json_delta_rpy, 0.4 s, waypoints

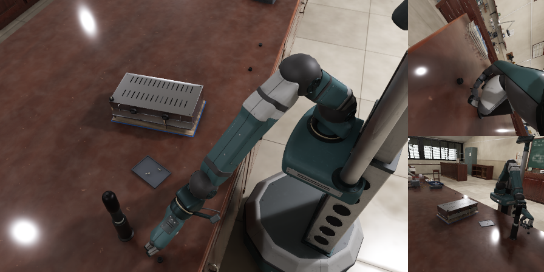R 322 630 34, 36 20 -91, 3 97 23, 0, tips 18 36 106, 19 53 107, 6 43 70. Base. Camera 13 847 944, 34 -53 -78, -84 -53 -1

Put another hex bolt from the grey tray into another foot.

{"arm": {"position": {"x": -7.4, "y": 7.7, "z": 4.1}, "rotation": {"roll": -2.7, "pitch": -13.4, "yaw": 11.3}, "thumb": {"thumb_x": -0.1, "thumb_y": 1.3, "thumb_z": -0.7}, "index": {"index_x": -0.1, "index_y": -1.0, "index_z": -0.5}, "middle": {"middle_x": -0.1, "middle_y": -0.1, "middle_z": 0.5}}}
